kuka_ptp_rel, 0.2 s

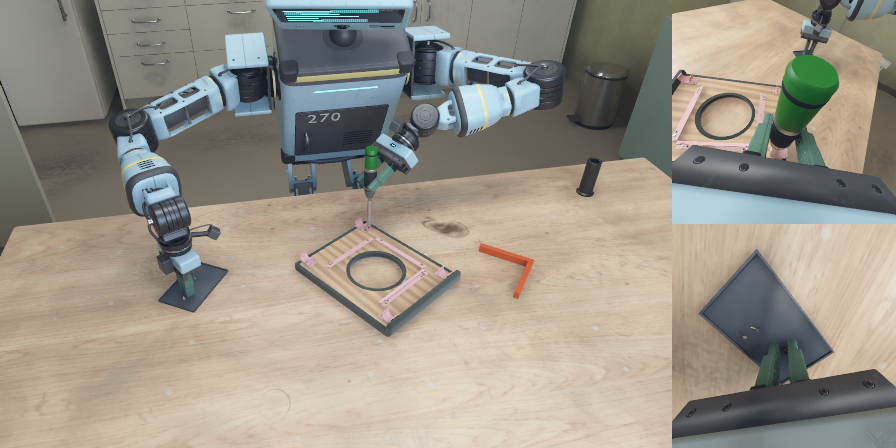R joints 103 64 -82 87 82 -81 82, 531 -448 15, 0 0 -100, 86 51 0, 12. L joints 128 45 -107 140 -142 36 -122, 406 7 167, 35 -75 -56, -91 -42 0, 31. Torso joints 353. Base. Camera 1480 -264 876, -79 14 -60, 18 98 -1

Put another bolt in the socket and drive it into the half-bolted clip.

R: PTP_REL {A1 -0.06, A2 -0.15, A3 -0.01, A4 -0.29, A5 0.01, A6 0.04, A7 -0.12}
L: PTP_REL {A1 -0.23, A2 -0.13, A3 0.03, A4 -0.08, A5 -0.20, A6 0.08, A7 0.07}
L: GRIP(0.0)
